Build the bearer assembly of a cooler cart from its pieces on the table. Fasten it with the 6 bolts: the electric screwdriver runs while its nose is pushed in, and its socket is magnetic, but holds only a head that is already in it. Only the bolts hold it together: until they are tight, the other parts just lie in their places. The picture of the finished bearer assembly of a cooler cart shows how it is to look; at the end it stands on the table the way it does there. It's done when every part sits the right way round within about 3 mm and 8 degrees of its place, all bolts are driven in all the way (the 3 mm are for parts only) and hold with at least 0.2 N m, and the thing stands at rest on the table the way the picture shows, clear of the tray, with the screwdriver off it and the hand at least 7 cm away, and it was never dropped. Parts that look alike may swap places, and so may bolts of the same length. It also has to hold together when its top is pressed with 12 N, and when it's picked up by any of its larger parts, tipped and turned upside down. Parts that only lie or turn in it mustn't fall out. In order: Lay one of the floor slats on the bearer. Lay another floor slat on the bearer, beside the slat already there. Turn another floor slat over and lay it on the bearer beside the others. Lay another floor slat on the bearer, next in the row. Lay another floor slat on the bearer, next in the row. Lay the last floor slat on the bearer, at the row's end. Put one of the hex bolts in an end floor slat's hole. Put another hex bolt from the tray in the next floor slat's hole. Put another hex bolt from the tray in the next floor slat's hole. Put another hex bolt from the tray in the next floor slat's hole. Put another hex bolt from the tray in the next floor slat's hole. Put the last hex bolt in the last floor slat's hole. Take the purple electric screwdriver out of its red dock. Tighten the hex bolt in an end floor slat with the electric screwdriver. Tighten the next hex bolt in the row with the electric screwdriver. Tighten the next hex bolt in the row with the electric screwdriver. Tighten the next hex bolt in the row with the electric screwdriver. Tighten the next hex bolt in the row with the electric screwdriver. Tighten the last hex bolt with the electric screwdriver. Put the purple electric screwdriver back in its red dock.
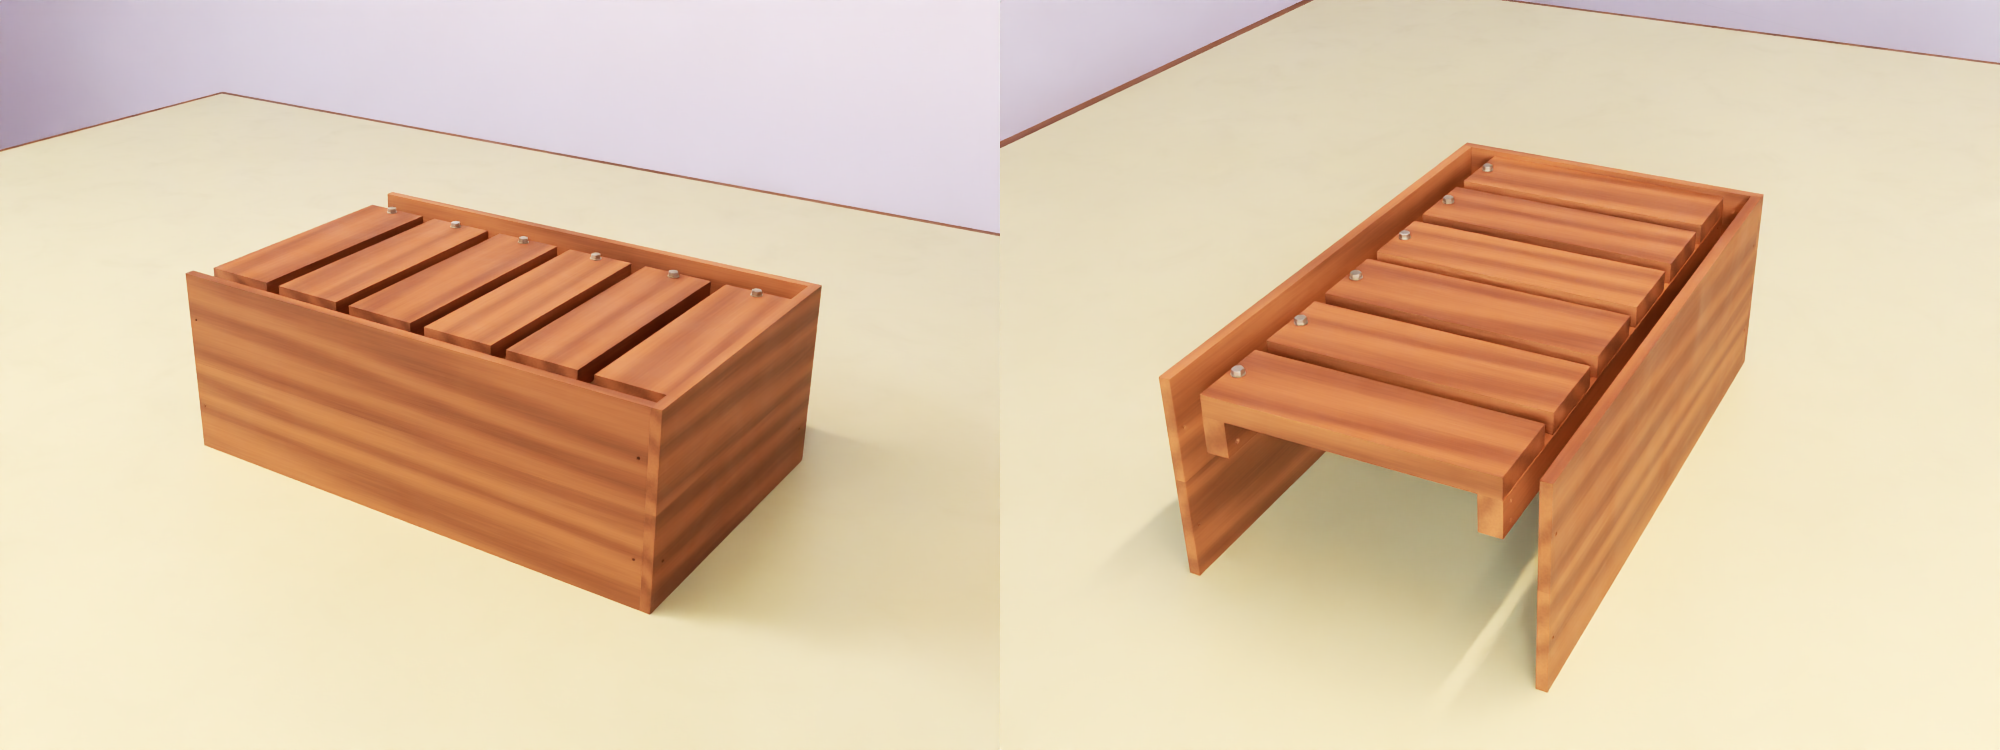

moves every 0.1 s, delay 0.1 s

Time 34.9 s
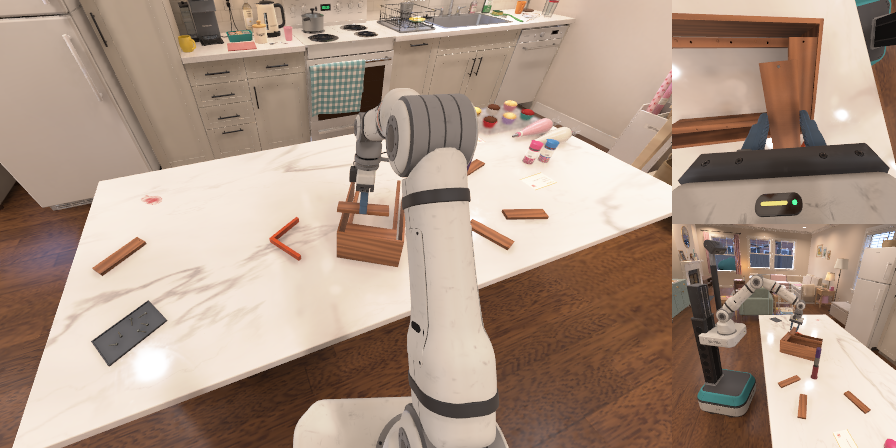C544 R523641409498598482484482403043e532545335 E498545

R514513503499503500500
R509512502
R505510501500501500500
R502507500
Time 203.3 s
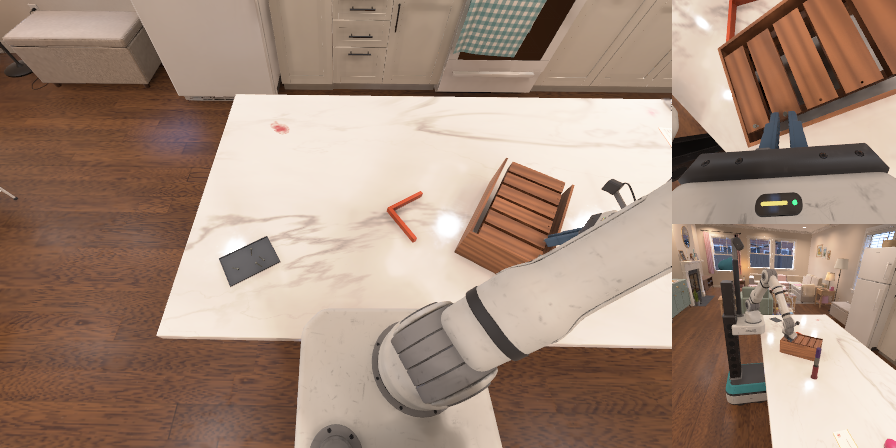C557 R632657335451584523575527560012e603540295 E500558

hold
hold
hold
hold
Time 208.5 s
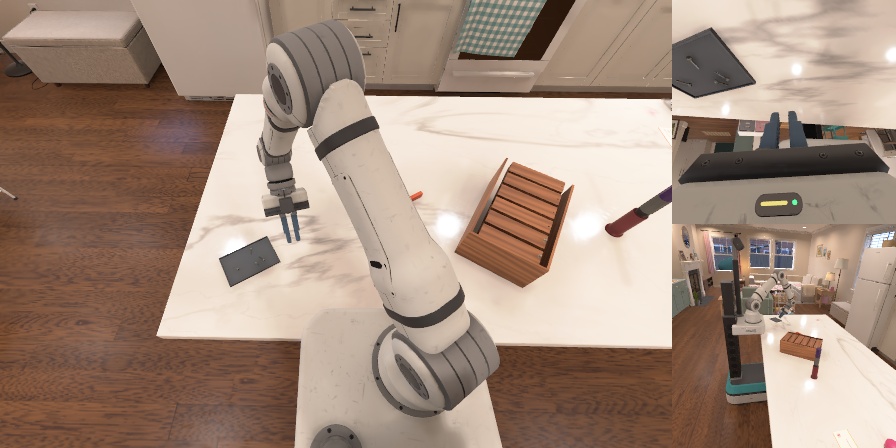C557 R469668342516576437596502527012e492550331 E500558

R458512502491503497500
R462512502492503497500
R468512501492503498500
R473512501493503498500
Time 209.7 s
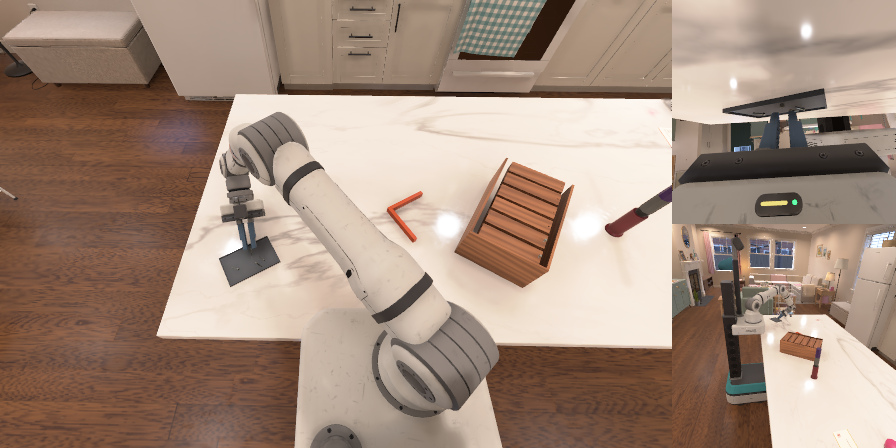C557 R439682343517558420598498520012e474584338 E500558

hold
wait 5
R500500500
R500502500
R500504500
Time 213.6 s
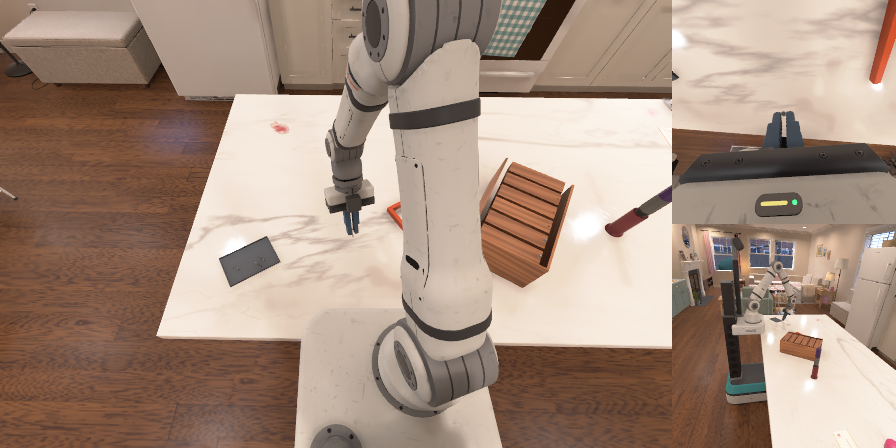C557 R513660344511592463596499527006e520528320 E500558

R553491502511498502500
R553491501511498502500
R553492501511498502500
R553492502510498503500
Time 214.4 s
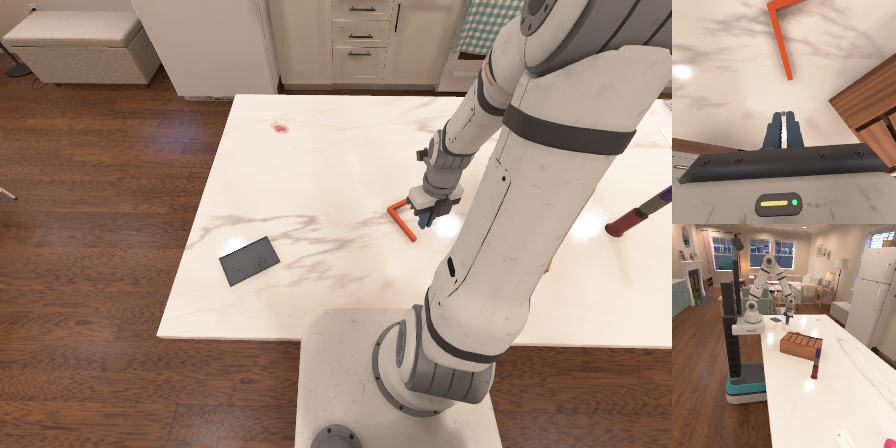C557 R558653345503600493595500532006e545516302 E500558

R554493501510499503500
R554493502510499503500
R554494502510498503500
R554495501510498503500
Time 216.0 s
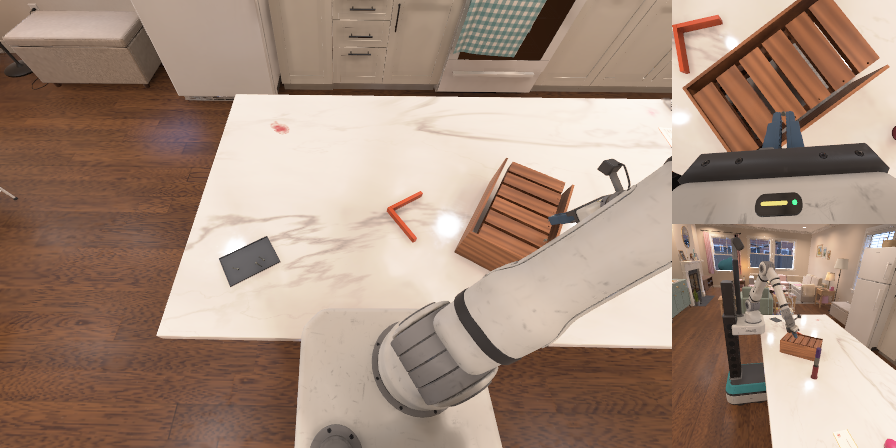C557 R636650346482589543592499540006e592529292 E500558

R509510500502500501500
R505508500
R502507500501500500500
R501504500
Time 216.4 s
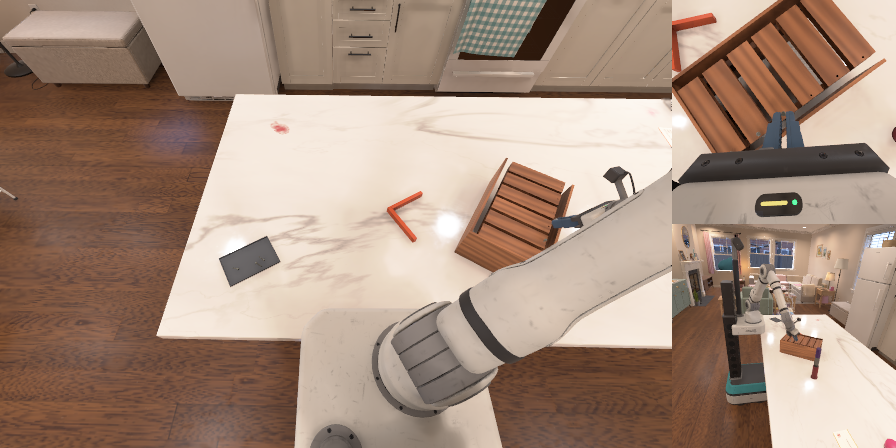C557 R639653346481588544592499540006e595532293 E500558

R500502500
hold
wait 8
R500501500
R500503500
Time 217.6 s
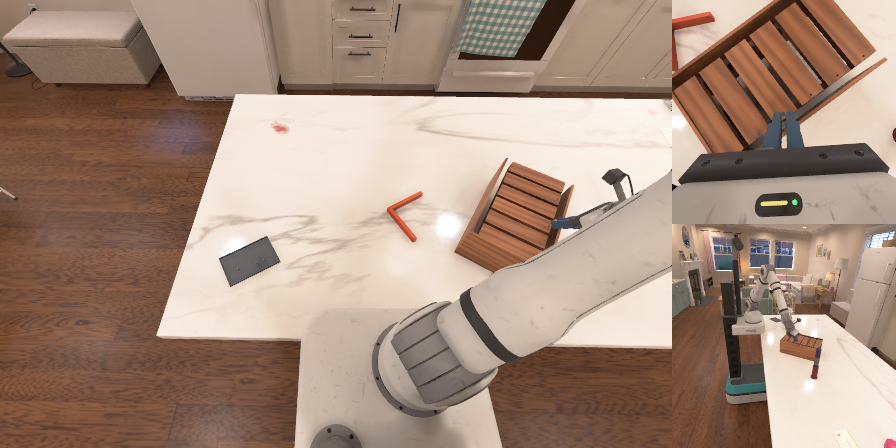C557 R639654346481587545592499540006e596533293 E500558

R500504500
R500504500
R500504500
R500503500
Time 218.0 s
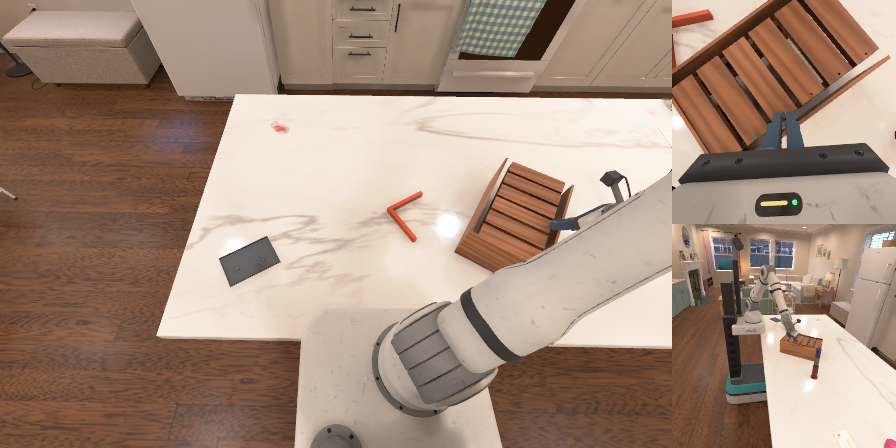C557 R639656346481587545592499540006e597534294 E500558

R500502500
R500502500
R500502500
hold
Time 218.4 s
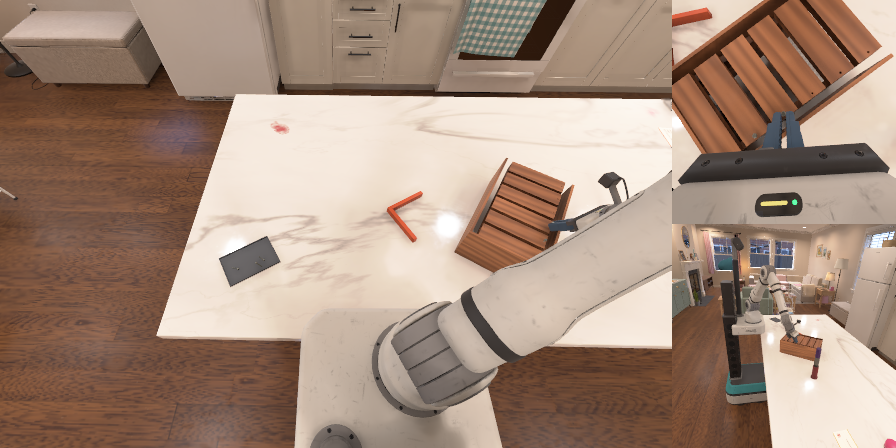C557 R639657346481587545592499540006e597534294 E500558

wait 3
R500500500500500500515
R500500500500500500506
hold
hold
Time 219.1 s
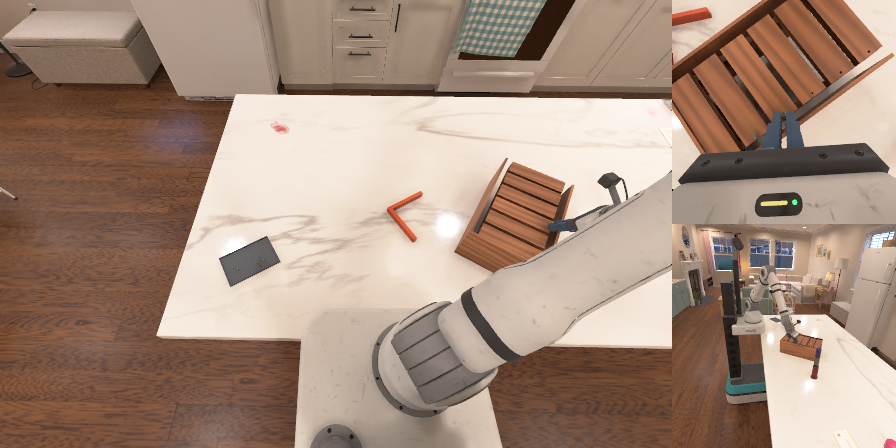C557 R639657346481587545592499540010e598534294 E500558

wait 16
R500499500
R499497500
R496493499499500500500
R490488499498499499500
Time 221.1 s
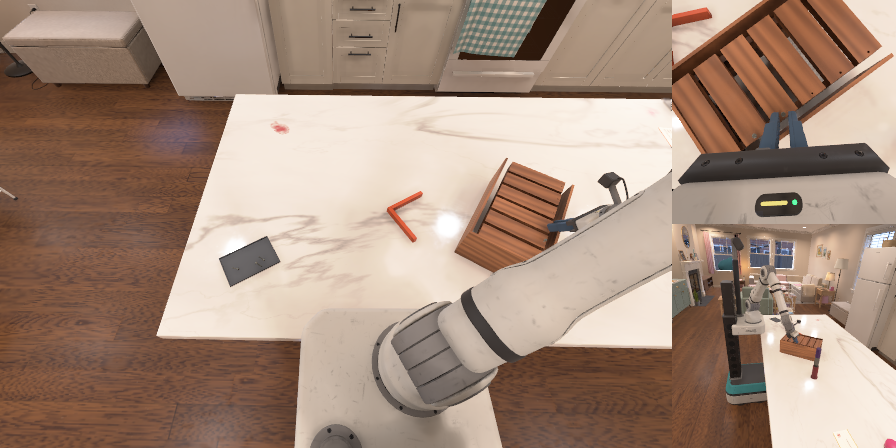C557 R638656346481587545592499540012e596533294 E500558

R481486499496498498500
R472486499494496497500
R462489498492495496500
R453493497491495495500
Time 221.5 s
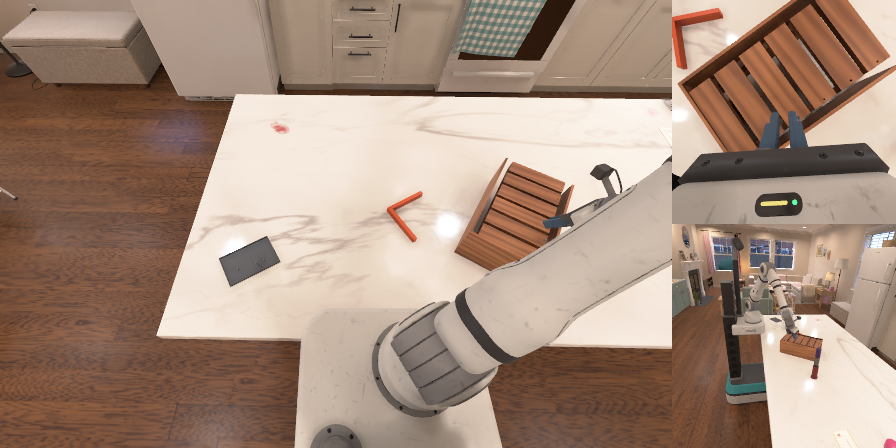C557 R631651346482590539590499543012e589528293 E500558

R447497496490495495500
R446500496490494495500
R447502496490494494500
R447502496490495494500
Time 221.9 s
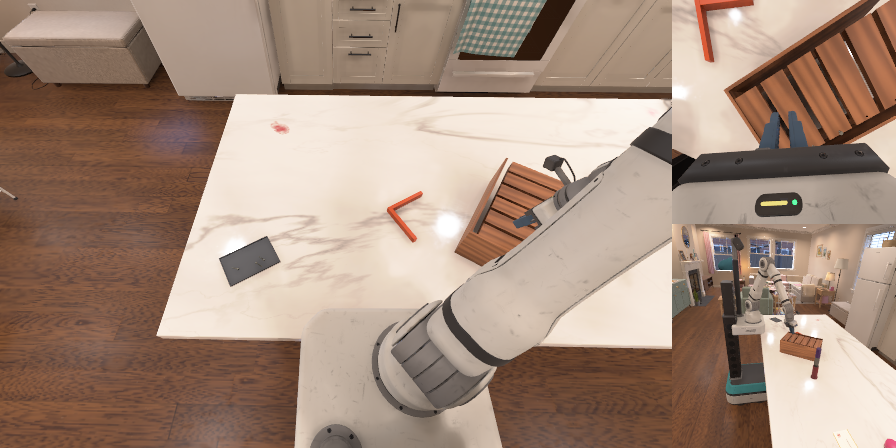C557 R610650344487596525587499550012e574520294 E500558

R447503497491495494500
R447504497491494494500
R447504497491494494500
R447505497491495494500
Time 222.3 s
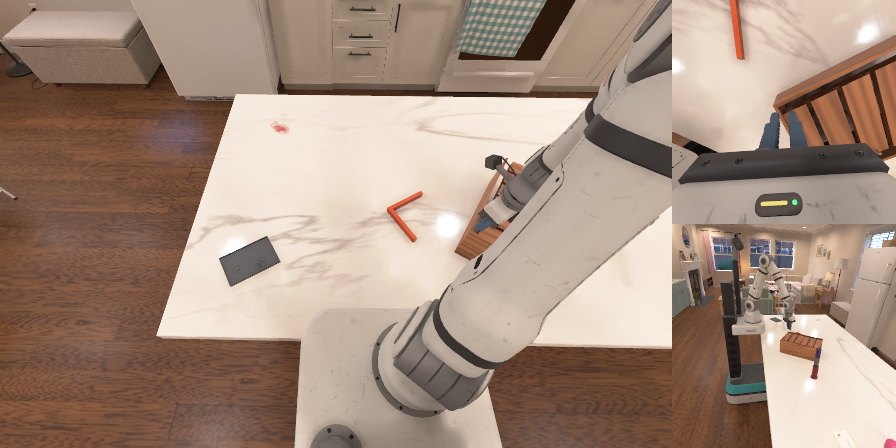C557 R584652342497600509581498558012e557516295 E500558

R447505497491495494500
R447506497491495494500
R446506496491495494500
R446507496492495494500
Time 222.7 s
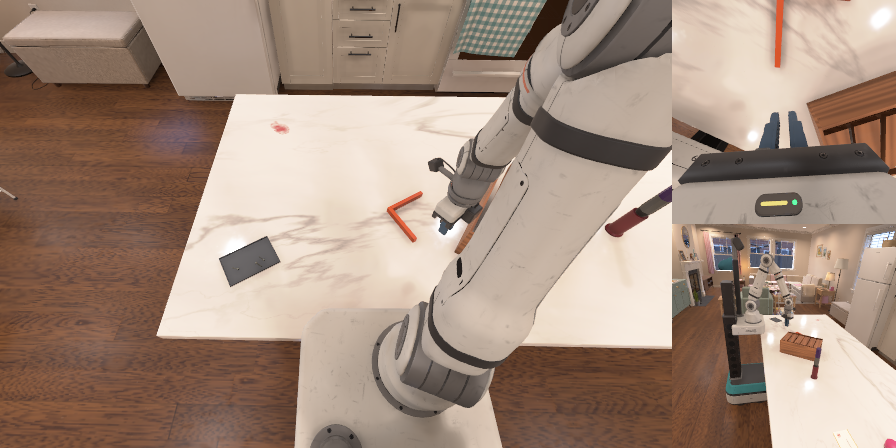C557 R562654341507600496576498565012e545515299 E500558

R446508496492495493500
R446508496491495493500
R447508496491495493500
R448508496492495493500
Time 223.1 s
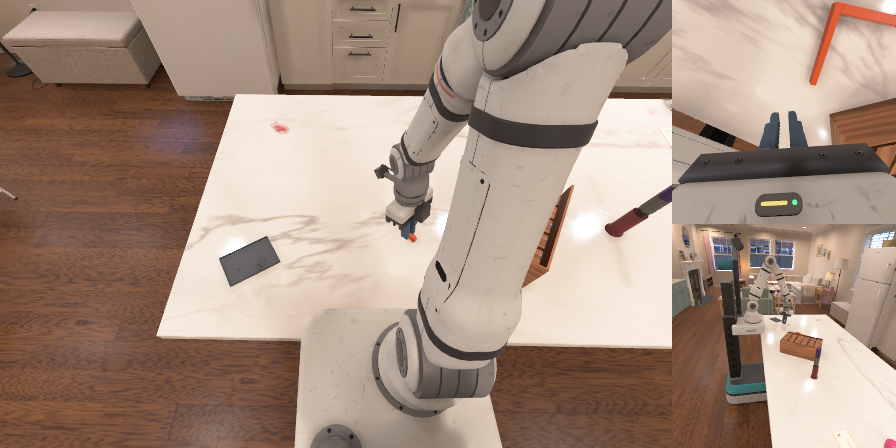C557 R542657340517597486571497570012e535517305 E500558

R447509496492495493500
R447509497492495493500
R447509497492495493500
R448509496493495493500
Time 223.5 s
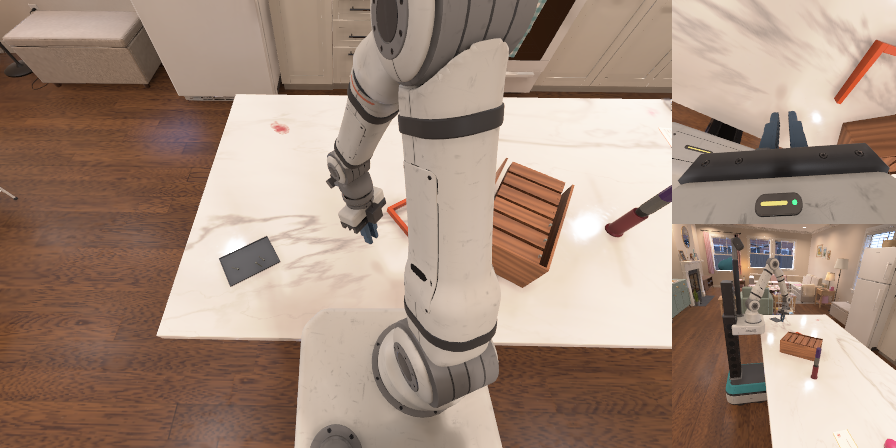C557 R520660338530593477565497576012e518523312 E500558

R448509496493496492500
R447509496493496492500
R447510496493495492500
R448512496493495491500
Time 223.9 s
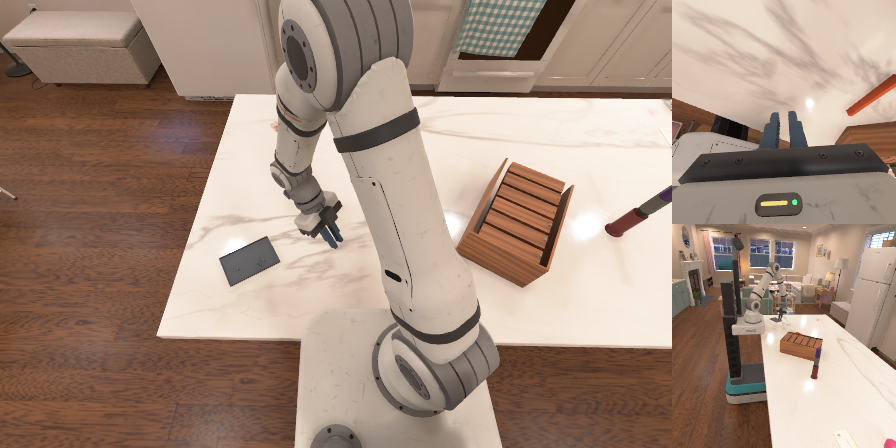C557 R495664336545584471558497582012e495535317 E500558

R449512497493495491500
R450512497493496492500
R452511496494496492500
R454512496495496492500
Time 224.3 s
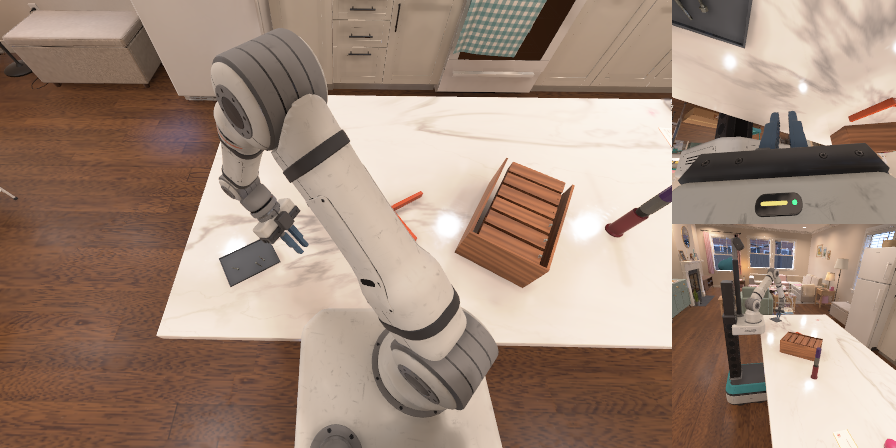C557 R476668335557576468552498586012e481547319 E500558

R458512496495496492500
R464511497496496493500
R469511497497496494500
R473511498497497495500
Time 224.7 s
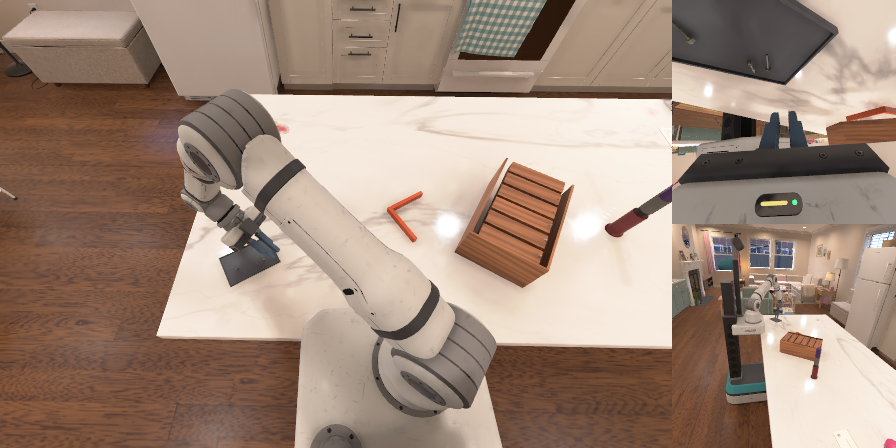C557 R458673333568566467546498589012e466563318 E500558

R478512498497498496500
R483513499498498496500
R488512499499498497500
R492510500499499498500
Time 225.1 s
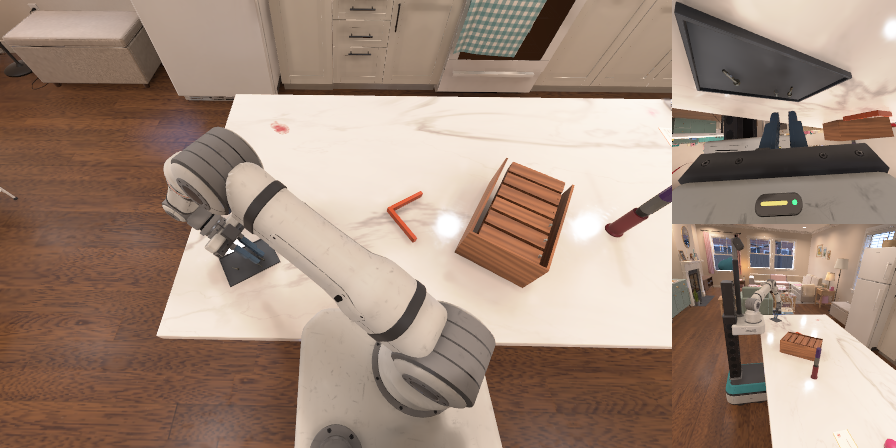C557 R448678333573560467542498591012e459576317 E500558

R496507500
R498505500
R500503500
R500501500
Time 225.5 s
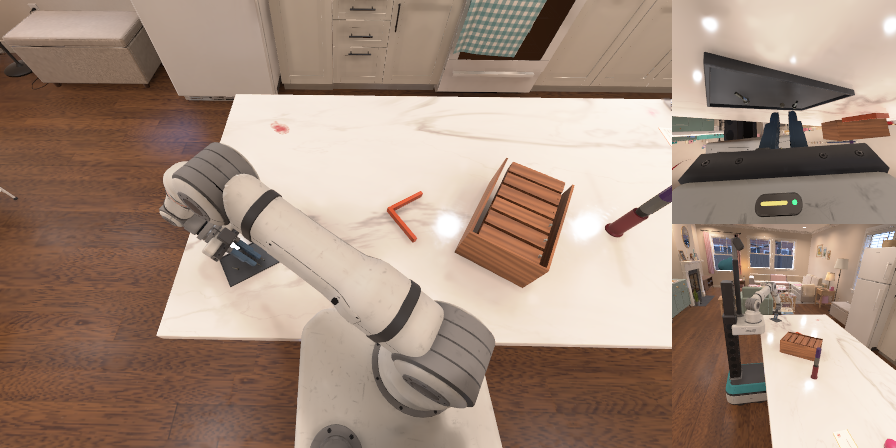C557 R446682333575558467541498591012e457581317 E500558

hold
hold
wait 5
R500502499
R500503499
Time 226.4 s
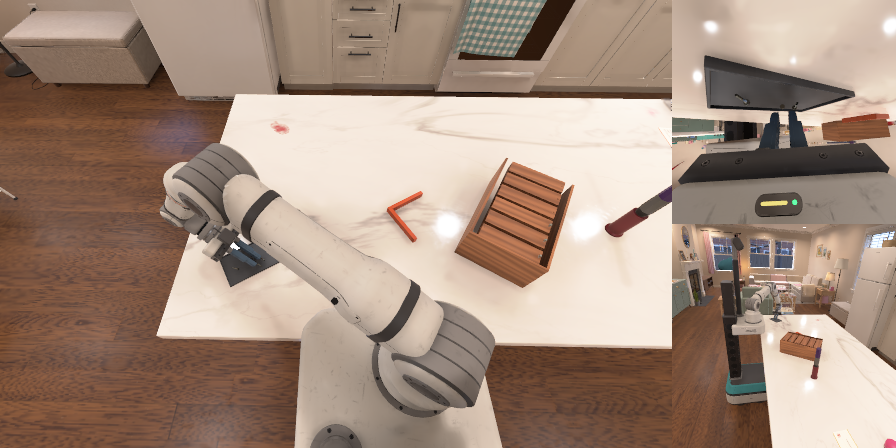C557 R446682333575558467541498591012e457581317 E500558

R499503499
R499503499
R500504499
R501505500
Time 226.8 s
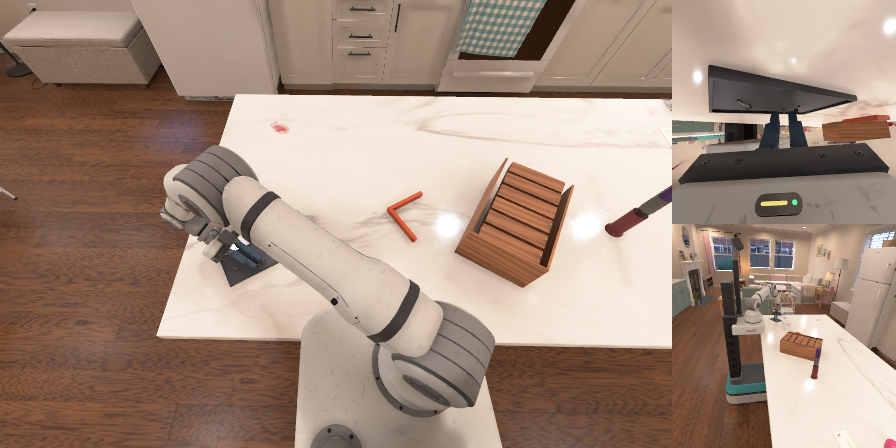C557 R445684332575558467541498591012e456583317 E500558

R500504500
R500503500500500500488
R501500500
R501500500
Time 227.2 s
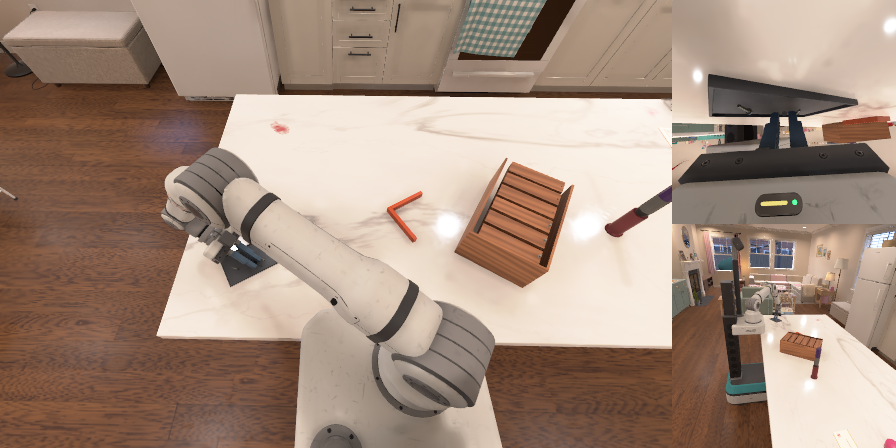C557 R445685332575558467541498591008e456584317 E500558

hold
hold
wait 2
R500498500
R501495500
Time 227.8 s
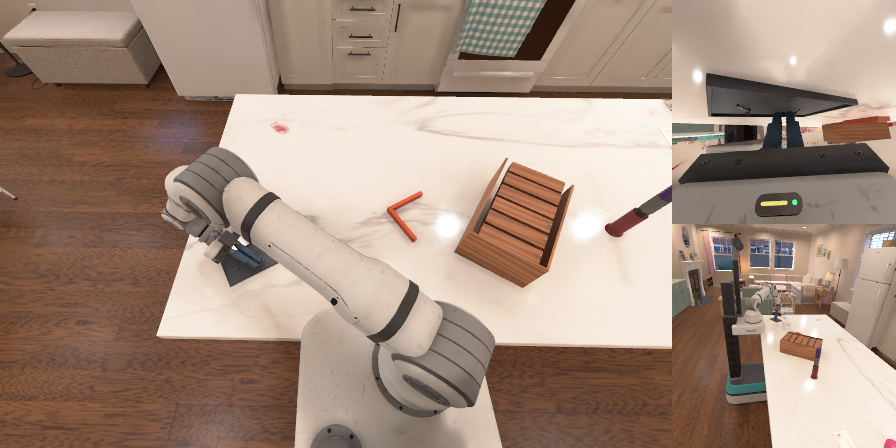C557 R446684332575558467541498591006e456583317 E500558

R505490501501501501500
R511485501501502503500
R521481503502502505500
R529479504503503506500
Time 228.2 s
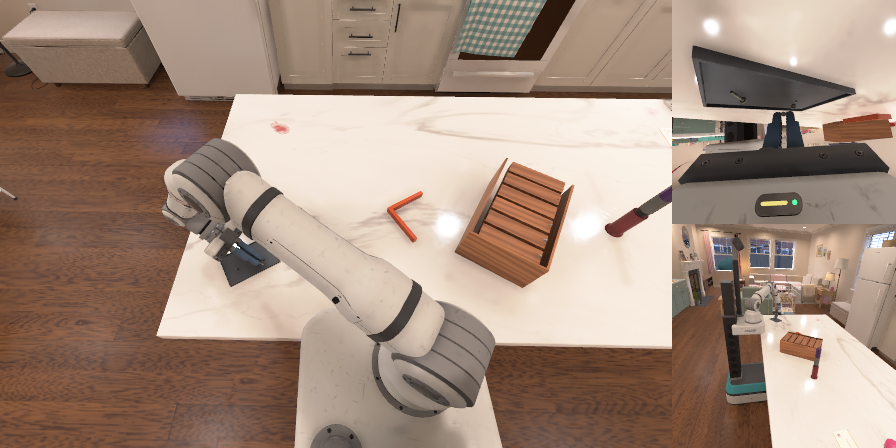C557 R448681333573560467542498591006e458578317 E500558

R538479505504504507500
R545481506505505508500
R549483506506505509500
R550485506506505509500
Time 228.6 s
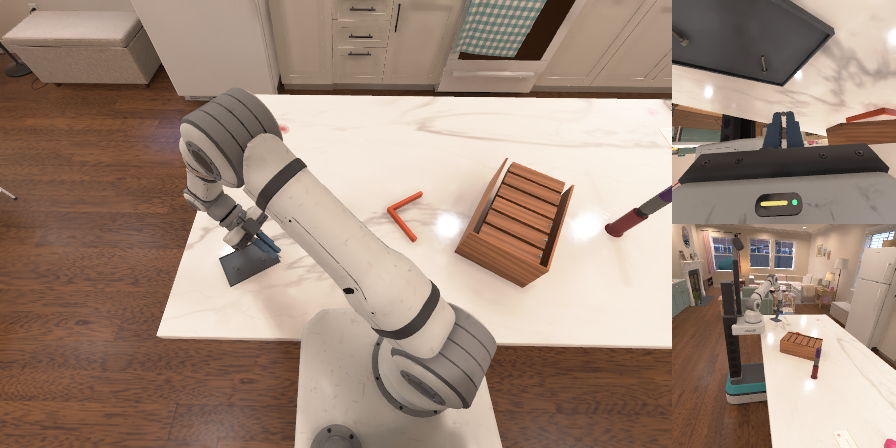C557 R466672335563570467549498587006e475553319 E500558

R550487506506505509500
R551488507506505508500
R551488507506505508500
R551489506506505508500
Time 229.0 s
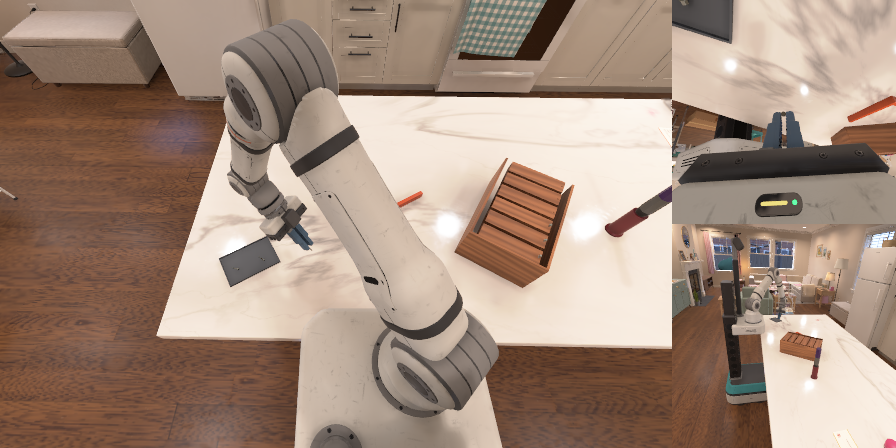C557 R485667337552580469555497584006e488541320 E500558

R551490507507504508500
R551490507507504508500
R552490506507505508500
R552490506507505507500
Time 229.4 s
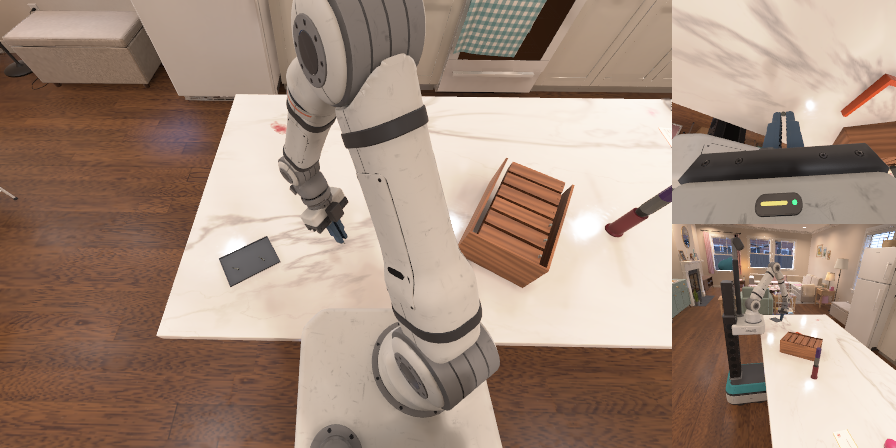C557 R507663340539588474561497579006e507529317 E500558

R552490507507505507500
R551491507507505507500
R552492507508505507500
R552492507508504507500
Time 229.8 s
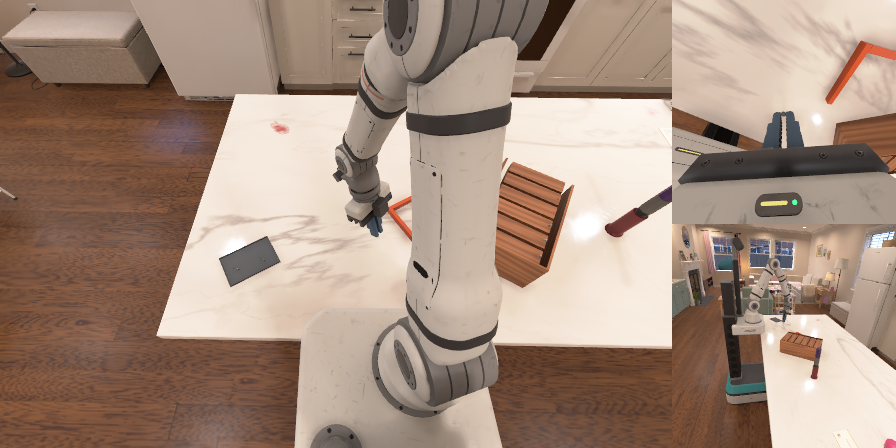C557 R529659343526594480567497574006e525522312 E500558

R553491507508504507500
R553491507508505506500
R553492507508505506500
R553493508508505506500
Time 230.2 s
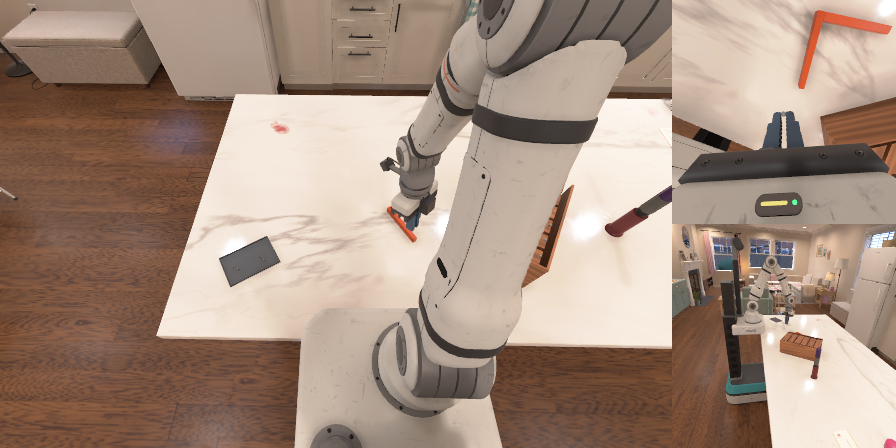C557 R551655345514598490573496568006e540517305 E500558

R553493508508505506500
R554493507508505506500
R554493507509505505500
R554493507509505505500
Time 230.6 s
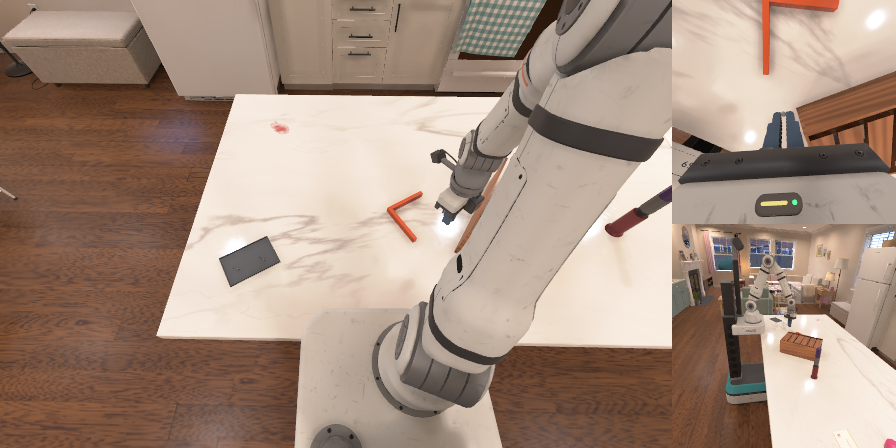C557 R573652348504600502578496562006e552516300 E500558

R554494508509505505500
R554495508509505506500
R554495507509505506500
R554495506509505505500
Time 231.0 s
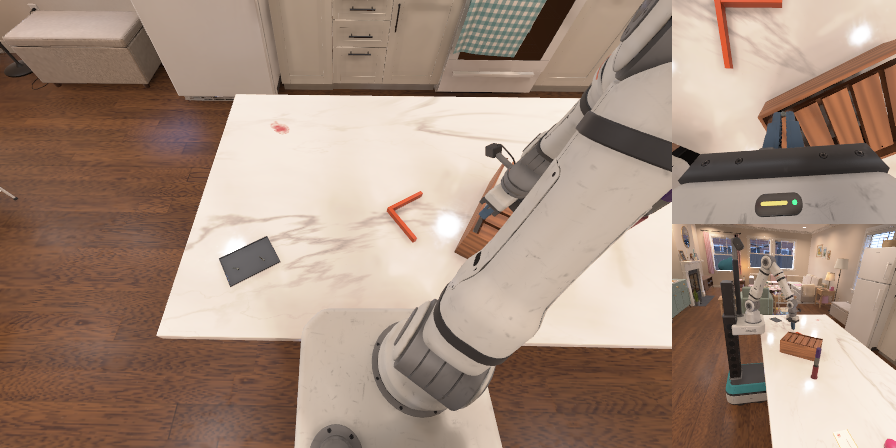C557 R596650351496599515583495556006e564518298 E500558

R553496506509504504500
R551497507509504504500
R548498506509505504500
R545499505509505504500
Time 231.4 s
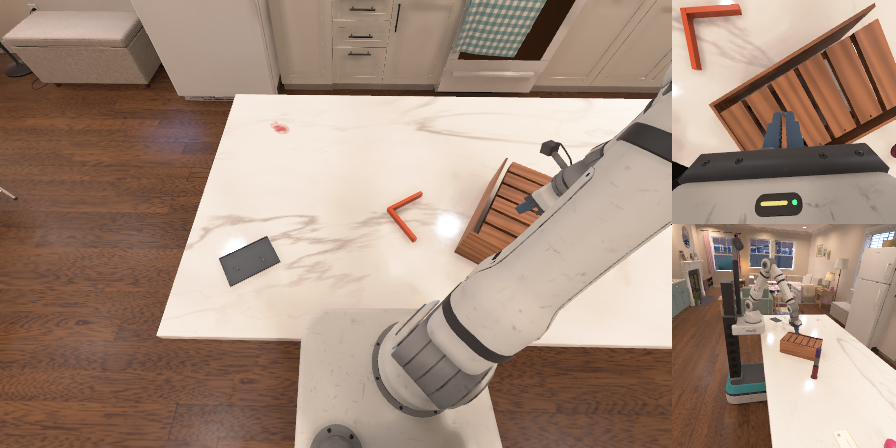C557 R619648354490595528587494550006e577523298 E500558

R540500505508504503500
R536502505507503503500
R530504504506503502500
R526506503505502502500
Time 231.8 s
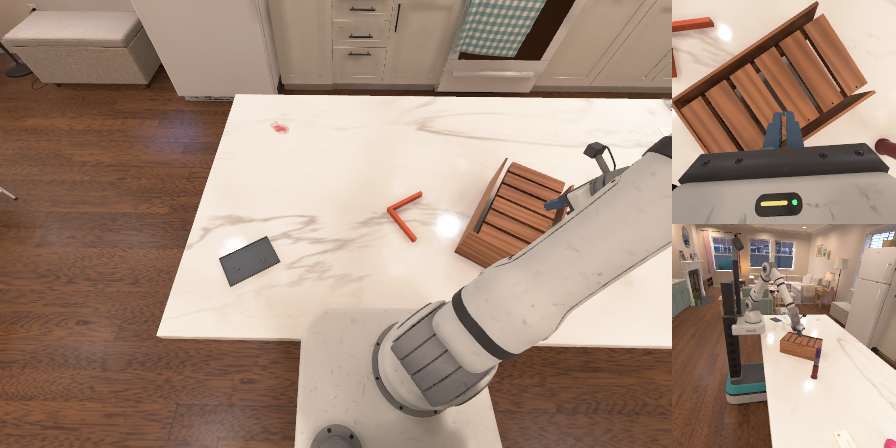C557 R636648356487591540590494544006e589529297 E500558

R519507502504502502500
R514509502503502501500
R508509501
R505508500501501500500
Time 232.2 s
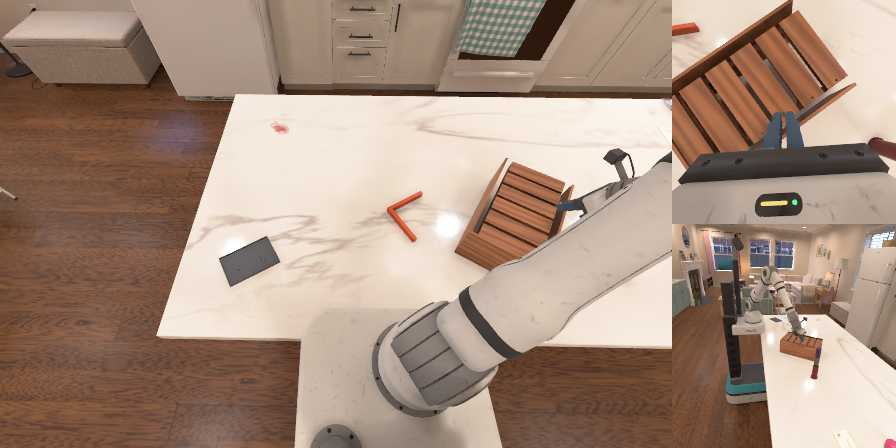C557 R645652357486588546591494540006e597535298 E500558

R502507500
R501504500
hold
hold
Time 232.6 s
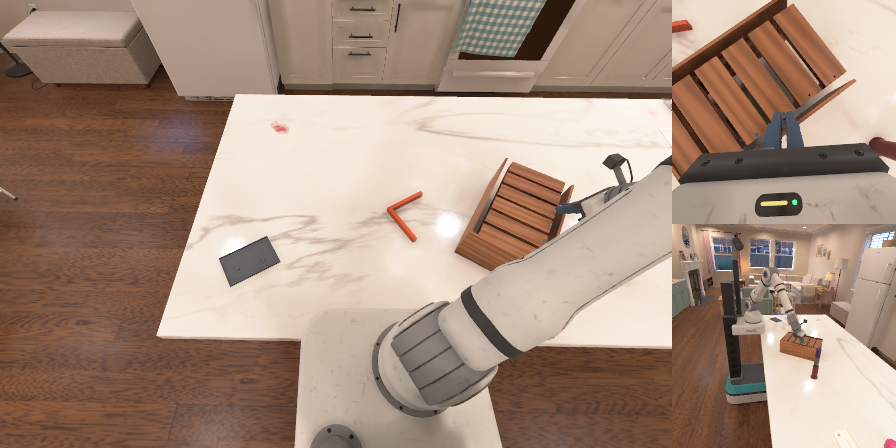C557 R646654357486587547592494540006e598537298 E500558

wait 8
R500501500
R499503500
R499504500
R500504500
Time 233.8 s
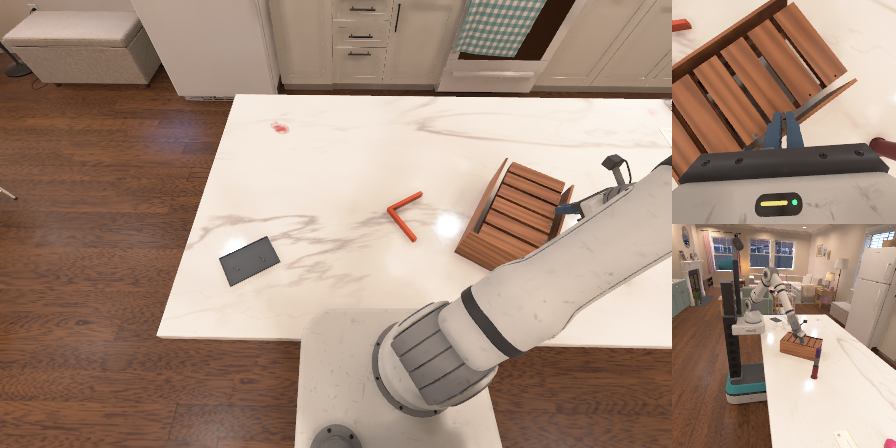C557 R646655357486587547592493540006e598537299 E500558

R500504500
R500504500
R500503499
R500503499
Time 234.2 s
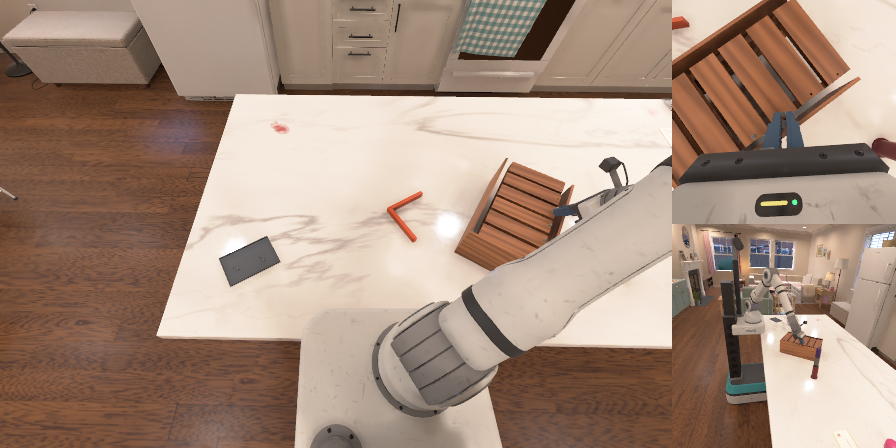C557 R646657357486587547592494540006e599538299 E500558

R500502500
hold
R500500500
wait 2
R500500500500500500515
R500500500500500500506
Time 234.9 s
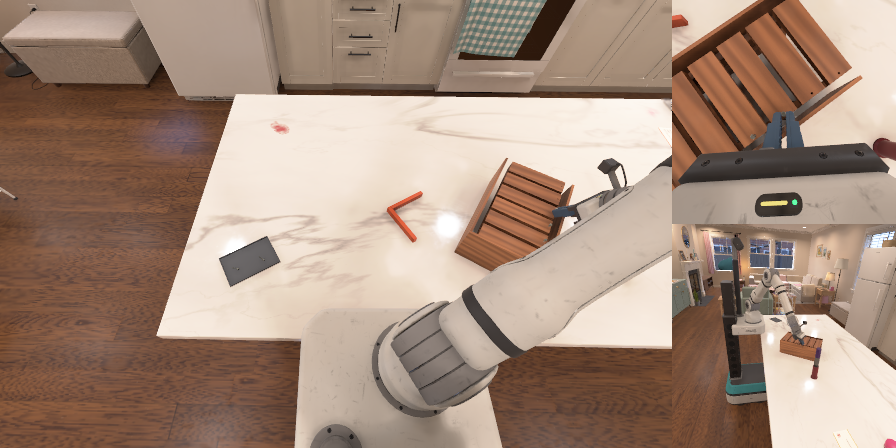C557 R646657357486587547592494540006e600538299 E500558

hold
hold
hold
hold
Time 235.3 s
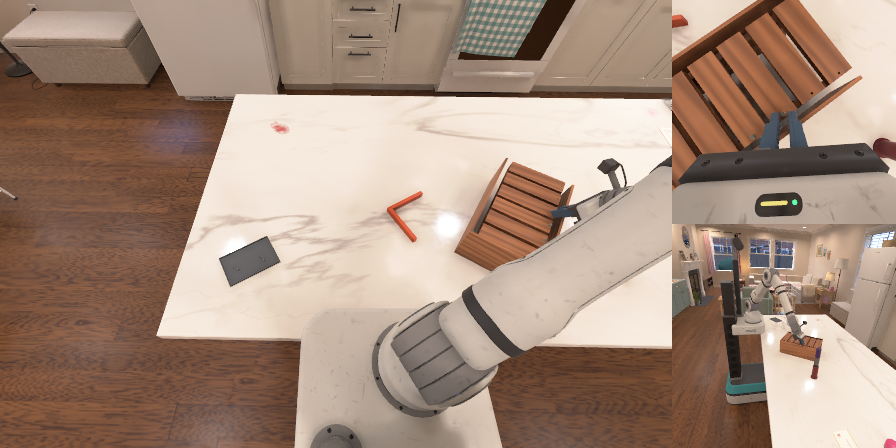C557 R646657357486587547592494540012e600538299 E500558

hold
hold
hold
hold
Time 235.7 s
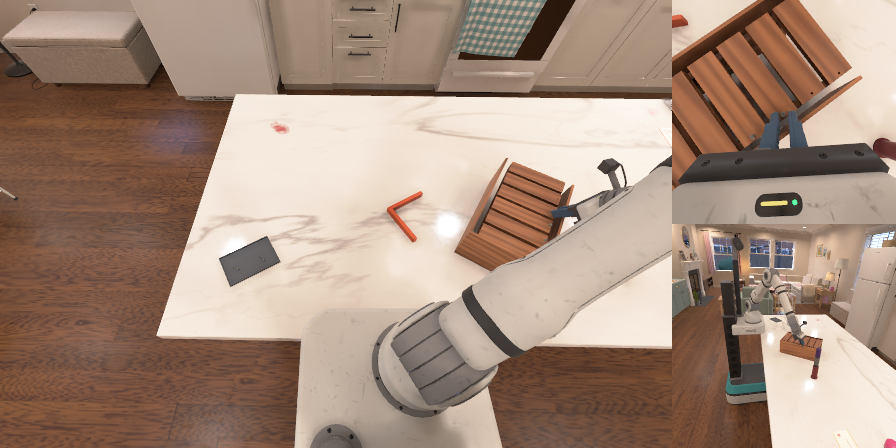C557 R646657357486587547592494540012e600538299 E500558

hold
hold
hold
hold
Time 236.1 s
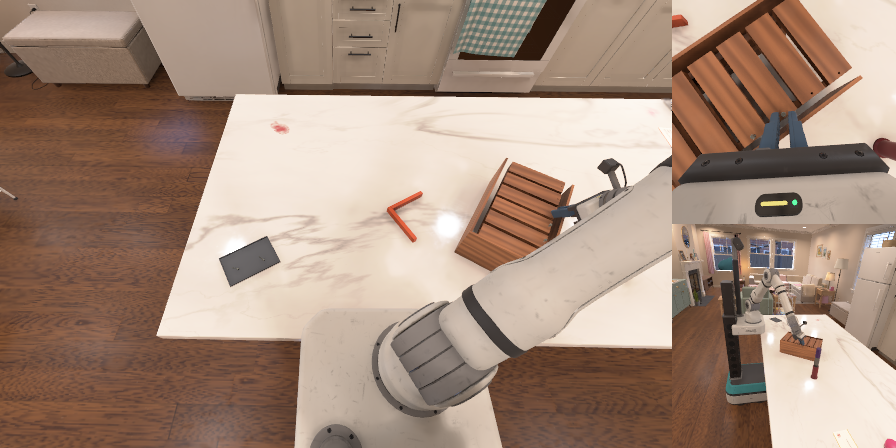C557 R646657357486587547592494540012e600538299 E500558

hold
hold
hold
hold
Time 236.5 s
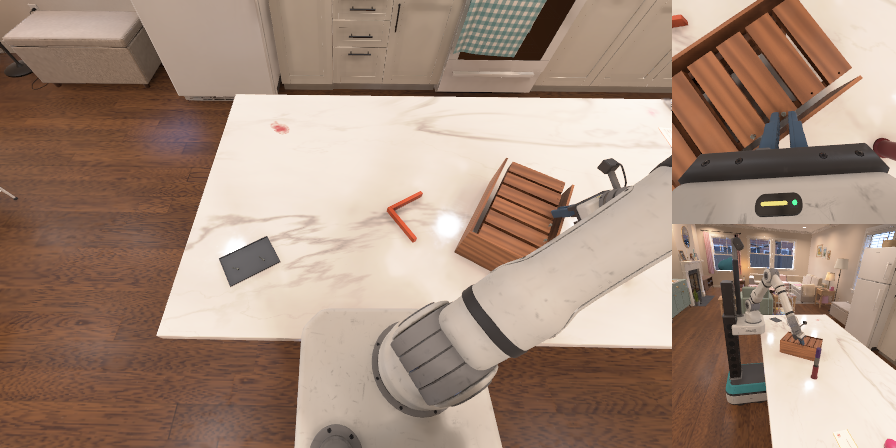C557 R646657357486587547592494540012e600538299 E500558

hold
hold
hold
hold
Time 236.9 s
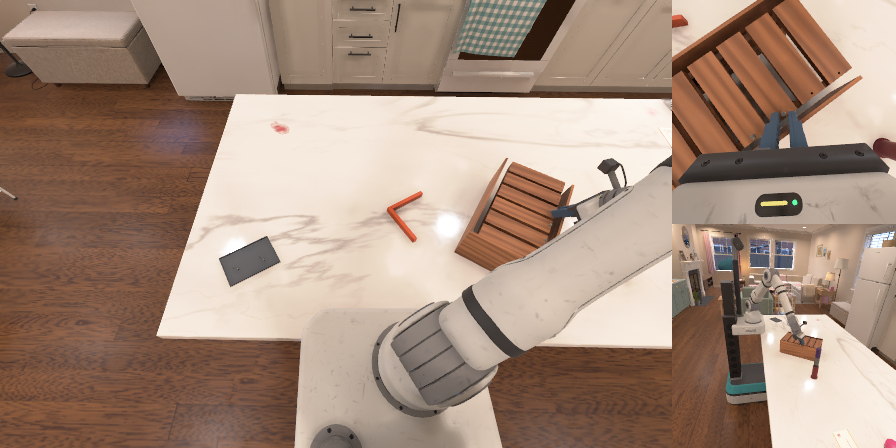C557 R646657357486587547592494540012e600538299 E500558

hold
hold
hold
hold
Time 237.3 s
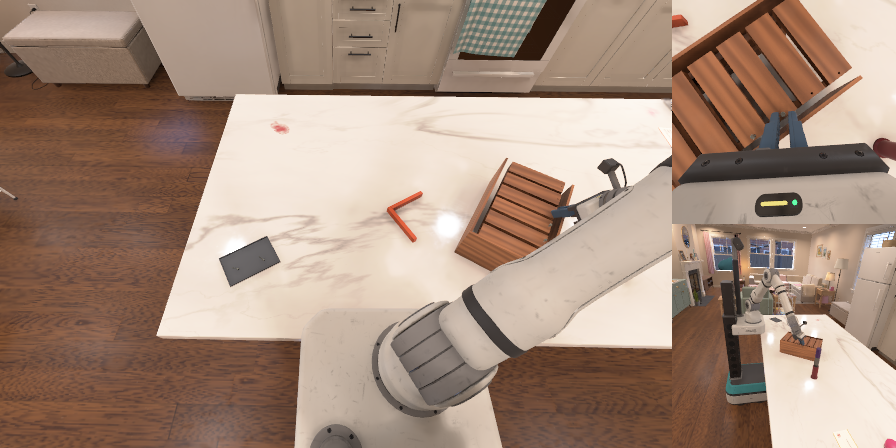C557 R646657357486587547592494540012e600538299 E500558

hold
hold
hold
hold
